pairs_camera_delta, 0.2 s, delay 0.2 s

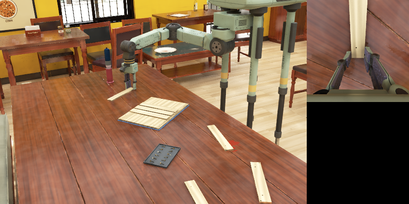R -135 -97 1960, 5 92 39, -83 -18 52, 35. Base. Camera 690, -5 -92 -39

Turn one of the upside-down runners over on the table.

position x=+0 y=+1 z=+0 grip=+17 | base forward=+0 left=+0 turn_left=+0.0
